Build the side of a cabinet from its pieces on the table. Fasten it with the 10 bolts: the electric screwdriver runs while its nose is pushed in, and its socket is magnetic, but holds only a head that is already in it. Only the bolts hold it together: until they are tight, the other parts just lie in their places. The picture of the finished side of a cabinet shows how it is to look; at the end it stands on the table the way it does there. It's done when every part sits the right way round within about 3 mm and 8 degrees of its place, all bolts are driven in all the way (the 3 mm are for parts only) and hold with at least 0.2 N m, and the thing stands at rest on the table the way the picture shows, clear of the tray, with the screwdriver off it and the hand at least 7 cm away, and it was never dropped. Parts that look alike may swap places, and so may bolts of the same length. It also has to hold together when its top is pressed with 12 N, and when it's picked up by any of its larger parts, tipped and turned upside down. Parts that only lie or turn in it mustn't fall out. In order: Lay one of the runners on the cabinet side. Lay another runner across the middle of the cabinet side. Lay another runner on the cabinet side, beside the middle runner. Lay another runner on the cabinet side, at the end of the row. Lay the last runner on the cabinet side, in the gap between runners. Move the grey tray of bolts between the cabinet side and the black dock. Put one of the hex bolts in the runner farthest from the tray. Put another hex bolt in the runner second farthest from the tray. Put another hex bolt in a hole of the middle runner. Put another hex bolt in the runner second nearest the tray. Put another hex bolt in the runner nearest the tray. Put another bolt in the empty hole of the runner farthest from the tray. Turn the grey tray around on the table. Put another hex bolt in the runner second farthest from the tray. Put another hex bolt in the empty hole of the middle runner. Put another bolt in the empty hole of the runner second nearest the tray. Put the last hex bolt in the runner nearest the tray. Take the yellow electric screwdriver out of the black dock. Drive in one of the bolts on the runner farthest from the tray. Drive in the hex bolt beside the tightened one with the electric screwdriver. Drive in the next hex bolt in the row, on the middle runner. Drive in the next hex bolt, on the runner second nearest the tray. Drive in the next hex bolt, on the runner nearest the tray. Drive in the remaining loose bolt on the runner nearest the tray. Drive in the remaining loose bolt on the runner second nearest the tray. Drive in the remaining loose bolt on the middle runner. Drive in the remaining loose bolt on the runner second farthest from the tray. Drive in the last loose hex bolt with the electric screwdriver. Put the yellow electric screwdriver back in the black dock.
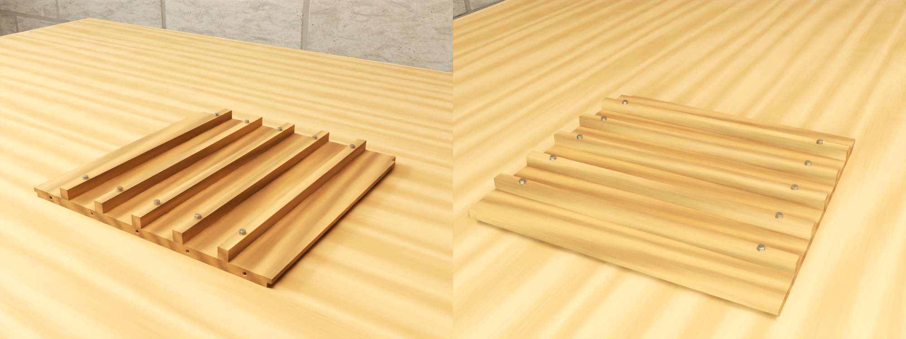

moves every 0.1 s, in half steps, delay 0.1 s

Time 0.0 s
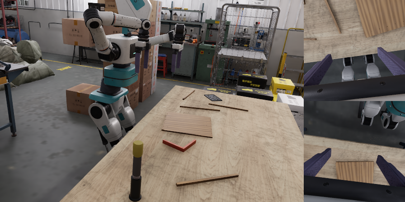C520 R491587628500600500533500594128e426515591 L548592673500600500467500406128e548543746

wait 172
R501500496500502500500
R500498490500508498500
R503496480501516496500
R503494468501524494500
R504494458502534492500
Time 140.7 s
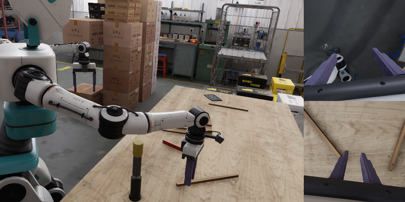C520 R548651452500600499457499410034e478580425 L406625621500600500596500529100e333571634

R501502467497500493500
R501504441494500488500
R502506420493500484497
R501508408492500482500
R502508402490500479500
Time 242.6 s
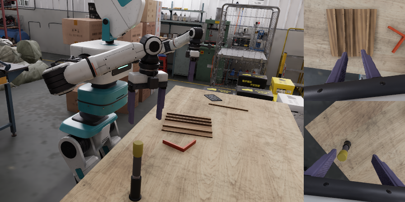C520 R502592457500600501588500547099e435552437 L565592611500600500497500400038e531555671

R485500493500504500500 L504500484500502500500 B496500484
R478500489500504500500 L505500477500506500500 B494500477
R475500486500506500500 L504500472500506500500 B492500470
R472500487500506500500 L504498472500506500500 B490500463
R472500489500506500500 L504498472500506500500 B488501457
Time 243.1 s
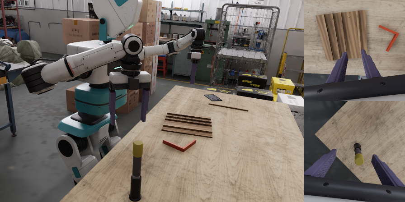C520 R484592451500600500593500536099e419553438 L565592596500600500485500401038e538555662

R474498490500506500500 L502500472500506500500 B487501451
R475498492500506500500 L502500474500506498500 B485501446
R477500493500506500500 L500500475500506498500 B484501440
R477500495500506500500 L497500477500504500500 B483501435
R476500497500504500500 L497500477500504500500 B482501431
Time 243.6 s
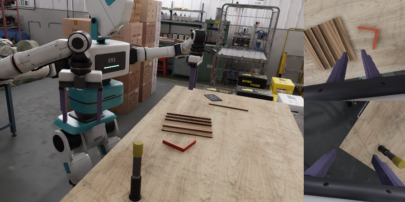C520 R444592446500600500599500510099e380554448 L560592565500600500459500409038e548554637

R480500497500504500500 L497500479500504500500 B480501428
R482500500 L495500485498504500500 B480501424
R483498502500502500500 L495500487498504500500 B479501421
R487500501500502500500 L495500487 B479502419
R489500502 L496500491500502500500 B478502418
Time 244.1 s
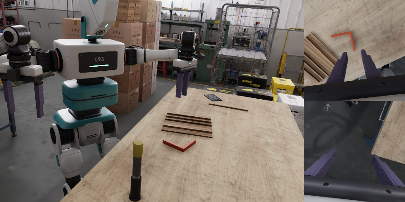C520 R392592456501600500598500478099e333556477 L540592531499600500432500426038e552554603

R493500503500502502500 L499500496 B478502418
L499498498 B478502418
R498500500 B478502418
B478501419
R502500500 B479501421
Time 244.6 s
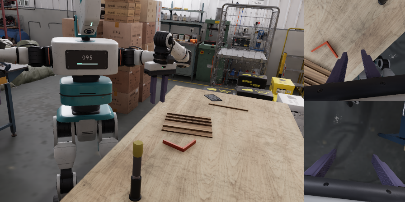C520 R346592482500600500585500448099e297556522 L511592506499600501412500452038e544554570

R505500497 L503500503 B480501423
R510500494500498500500 L509502506 B481502426
R512500494 L510502509498498500500 B481502430
R512498493500498500500 L512500509498496500500 B482501434
R511498488500496500500 L515500507500496500500 B484500439
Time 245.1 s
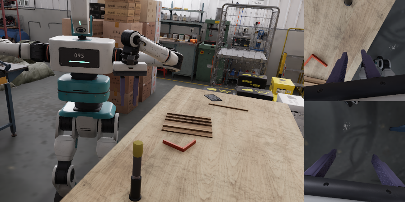C520 R316592515500600500568500427099e279556568 L481592494500600500403500477038e530554546

R511500486502496500500 L515500507500496500500 B485501444
R514502485502496500500 L519500508500496500500 B487501450
R516500483500496500500 L524500510500494500500 B488500455
R515500481500494500500 L522500509 B490500461
R515500479500494500500 L522500509500496500500 B491500468
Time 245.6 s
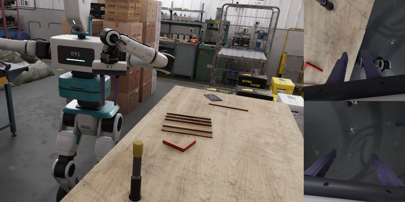C520 R303592539500600500556500417099e275555599 L463592492500600500400500493038e519554533

R518500477500494500500 L526500510500494500500 B493500475
R518500475500494500500 L528502511502492500500 B495500482
R518500475500494500500 L526500510502494500500 B497500490
R518500475500494500500 L529500509500494500500
R518500477500494500500e507488479 L527500508500494500500 B495500500
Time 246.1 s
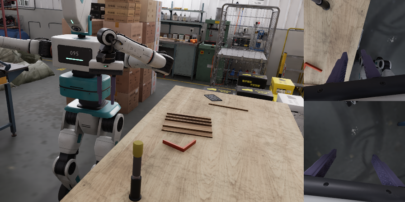C520 R303592543501600501554500416099e276554607 L462592494500600500400500495038e518555532

R512500482500496500500 L519500506500496500500e515496516 B487500500
R506498493 L511498507 B478500500
B469500500
L501500502500498500500 B461500500
B454500500
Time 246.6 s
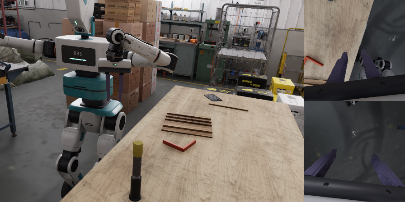C520 R308592551501600501557500418099e280552612 L468592506500600500400500492038e524555544

B448500500
B443500501
R502500499500498500500 L503498503 B439500501
B435500501
L500500500 B433500500
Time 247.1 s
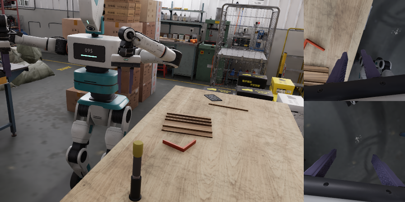C520 R317592580501600501557500418099e288553640 L477592536500600500400500491038e532555573

R499500504 L498500500 B431500500
R500500502 B431500501
L502500500 B433500501
B435500501
B438500501
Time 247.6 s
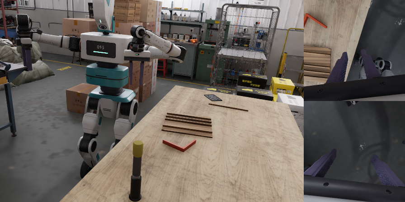C520 R327592616501600501558500418099e298553676 L488592573500600500400500491038e542555609

B442500501
R498500500 L498500500 B448500500
B454500500
B461500500
B468500500
